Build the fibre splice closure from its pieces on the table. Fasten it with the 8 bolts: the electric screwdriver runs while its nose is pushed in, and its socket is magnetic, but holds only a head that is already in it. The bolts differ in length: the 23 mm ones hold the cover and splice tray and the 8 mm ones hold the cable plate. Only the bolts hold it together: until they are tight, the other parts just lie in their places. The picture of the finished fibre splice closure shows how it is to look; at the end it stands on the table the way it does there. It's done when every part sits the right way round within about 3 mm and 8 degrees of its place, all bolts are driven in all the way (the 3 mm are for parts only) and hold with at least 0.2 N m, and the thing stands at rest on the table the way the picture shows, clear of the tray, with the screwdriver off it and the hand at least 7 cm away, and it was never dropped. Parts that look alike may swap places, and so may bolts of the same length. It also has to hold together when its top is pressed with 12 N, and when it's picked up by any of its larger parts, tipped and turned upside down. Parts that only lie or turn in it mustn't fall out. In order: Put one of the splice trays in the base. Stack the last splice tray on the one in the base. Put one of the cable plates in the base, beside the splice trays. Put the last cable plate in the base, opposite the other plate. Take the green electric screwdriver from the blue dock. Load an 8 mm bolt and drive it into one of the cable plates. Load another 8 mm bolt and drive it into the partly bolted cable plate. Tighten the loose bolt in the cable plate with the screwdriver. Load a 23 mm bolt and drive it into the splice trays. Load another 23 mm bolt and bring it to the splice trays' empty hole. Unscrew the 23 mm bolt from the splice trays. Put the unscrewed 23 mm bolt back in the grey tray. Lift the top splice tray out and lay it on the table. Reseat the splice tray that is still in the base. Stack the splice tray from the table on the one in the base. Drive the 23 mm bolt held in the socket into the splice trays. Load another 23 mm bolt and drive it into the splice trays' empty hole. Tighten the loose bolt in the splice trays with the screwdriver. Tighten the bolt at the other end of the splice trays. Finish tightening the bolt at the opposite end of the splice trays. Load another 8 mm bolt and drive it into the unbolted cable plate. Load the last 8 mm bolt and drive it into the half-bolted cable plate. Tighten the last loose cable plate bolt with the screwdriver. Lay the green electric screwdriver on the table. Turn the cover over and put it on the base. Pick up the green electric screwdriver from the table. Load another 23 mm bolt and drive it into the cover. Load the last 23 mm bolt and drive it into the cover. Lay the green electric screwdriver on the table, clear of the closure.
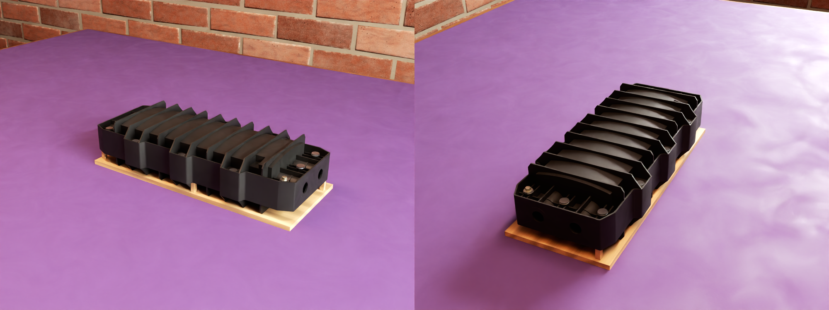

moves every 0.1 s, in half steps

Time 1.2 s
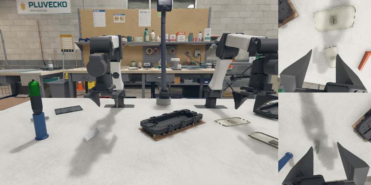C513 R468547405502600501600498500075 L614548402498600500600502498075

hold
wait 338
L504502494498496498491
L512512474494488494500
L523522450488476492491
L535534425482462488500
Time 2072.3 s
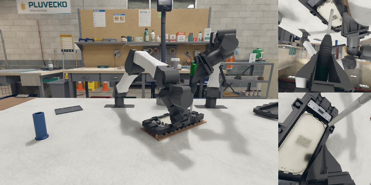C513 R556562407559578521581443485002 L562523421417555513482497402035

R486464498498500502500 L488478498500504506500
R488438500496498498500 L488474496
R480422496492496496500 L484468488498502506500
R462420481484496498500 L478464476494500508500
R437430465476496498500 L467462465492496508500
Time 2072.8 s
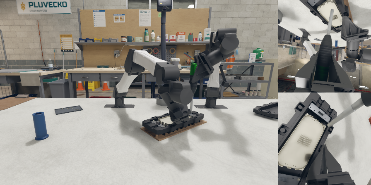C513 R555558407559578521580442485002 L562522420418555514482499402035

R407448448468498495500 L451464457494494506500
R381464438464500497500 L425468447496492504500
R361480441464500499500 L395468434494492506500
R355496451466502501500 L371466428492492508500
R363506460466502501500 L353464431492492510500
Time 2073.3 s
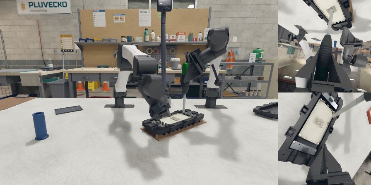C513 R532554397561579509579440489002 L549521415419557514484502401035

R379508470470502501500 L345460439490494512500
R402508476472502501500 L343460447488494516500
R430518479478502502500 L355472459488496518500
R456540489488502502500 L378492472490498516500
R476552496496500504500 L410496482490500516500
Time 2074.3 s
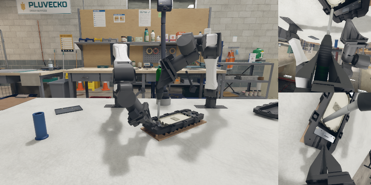C513 R516561396560580502579440489002 L522528412418555515484503401035

R494536502500498504500 L490434504
hold
R492538502
R488546502502498508500
R484554504502498512500
R480562504502498516500
R478568504
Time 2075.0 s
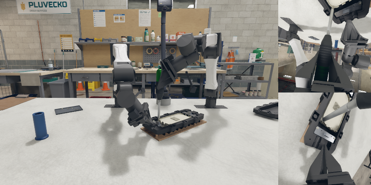C513 R516562396560580502579440489002 L522528412418555515484503401035

hold
R478566504502496516500
hold
hold
hold
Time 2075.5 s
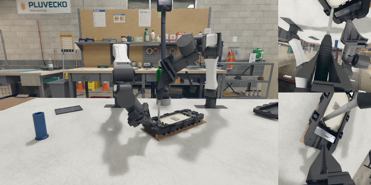C513 R516562396560580502579440489002 L522528412418555515484503401035

R478564504
hold
hold
hold
hold
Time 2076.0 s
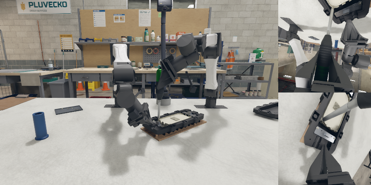C513 R516562396560580502579440489002 L522528412418555515484503401035

hold
hold
L488430500
hold
hold
hold
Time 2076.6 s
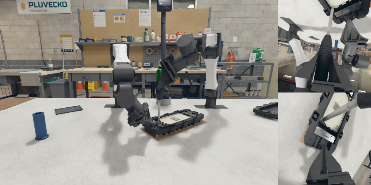C513 R516562396560580502579440489002 L522528412418555515484503401035

hold
hold
hold
hold
hold
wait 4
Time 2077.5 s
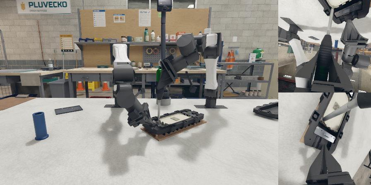C513 R516562396560580502579440489002 L522528412418555515484503401035

hold
hold
hold
hold
hold
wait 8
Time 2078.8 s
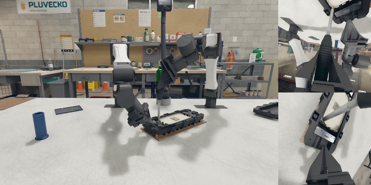C513 R516562396560580502579440489002 L522528412418555515484503401035

hold
hold
hold
hold
hold
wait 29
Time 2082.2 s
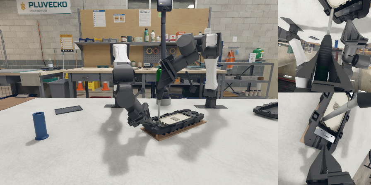C513 R516562396560580502579440489002 L522528412418555515484503401035

hold
hold
hold
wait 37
L486438496482506518500
L486448496482508518500
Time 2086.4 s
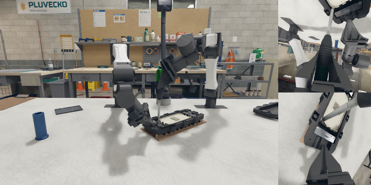C513 R516562396561580502579440489002 L522527412418555515484502401035

L486450494484508518500
L484450496488506516500
hold
hold
L484448496
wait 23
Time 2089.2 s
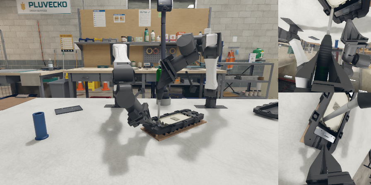C513 R516562396561580502579440489002 L522528412418556515483502401035

hold
hold
hold
hold
hold
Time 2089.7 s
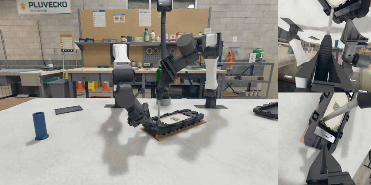C513 R516562396561579502579440489002 L522528412418555515483502401035

hold
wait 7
L486452494488502514500
L490456488486500512500
hold
L488454494488502514500
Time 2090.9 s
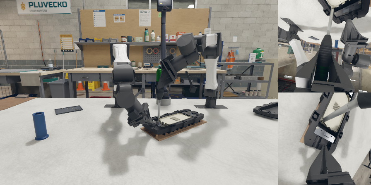C513 R516562396561579502579440489002 L523528412418556515483502401035

L486452496490504516500
hold
hold
L486452498
hold
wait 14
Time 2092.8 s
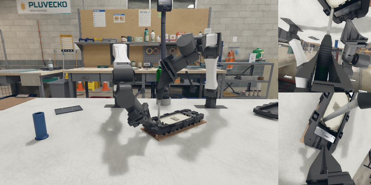C513 R516562396561579502579440489002 L523528412418556515484502401035

hold
hold
hold
hold
hold
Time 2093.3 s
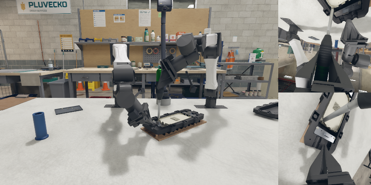C513 R516562396561579502579440489002 L523528412418556515484502401035

hold
hold
hold
hold
hold
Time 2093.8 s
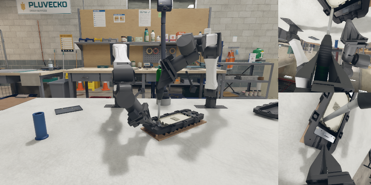C513 R516562396561579502579440489002 L523528412418556515484502401035

hold
hold
hold
hold
hold
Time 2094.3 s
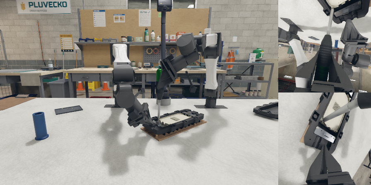C513 R516562396561579502579440489002 L523528412418556515484502401035

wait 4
L484456496
L482474494494504512500
L482488490496504510500
L482494490498504508500
L484500490
L484504492500502506500
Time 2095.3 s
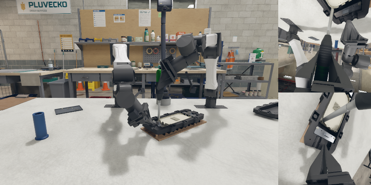C513 R516562396561579502579440489002 L522529412419556515484503401035

L486500492500502506500
L488496494
hold
hold
hold
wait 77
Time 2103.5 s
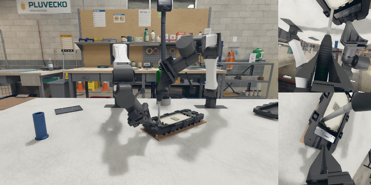C513 R516562396561579502579440489002 L522529411419556515484503401035

hold
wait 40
L490504494500502504500
L494518496502502498500
L500534498506500492500
L506550500508498488500
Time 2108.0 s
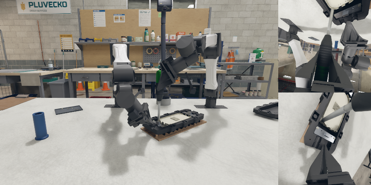C513 R516562396561579502579440489002 L522529412419556515484503401035

L510564502512498484500
L514574502514496480500
L518580504516496478500
L518580504
L518580504516496478500
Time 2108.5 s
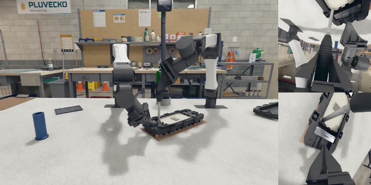C513 R516562396561579502579440489002 L522530411419557515484504401035

hold
hold
hold
L518580506
hold
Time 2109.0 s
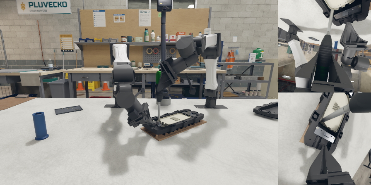C513 R516562396561579502579440489002 L522531411419557515484504401035

hold
hold
hold
hold
hold
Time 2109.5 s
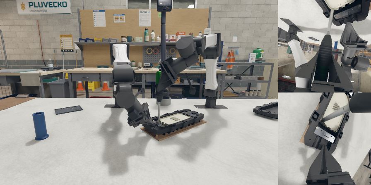C513 R516562396561579502579440489002 L522531411419557515484504401035

hold
hold
hold
L518580506
hold
